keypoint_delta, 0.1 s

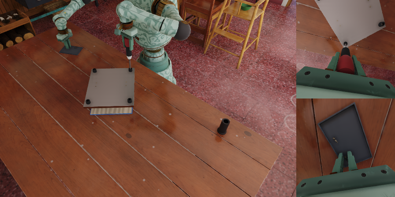R -614 957 1408, 0 100 1, -44 1 -90, 14. L -115 700 1026, -1 100 0, -76 0 65, 37. Base. Camera 972, -1 74 67, 100 1 0

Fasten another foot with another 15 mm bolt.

R500501500500499500500499500 L500501501528500475472500524 B500500500
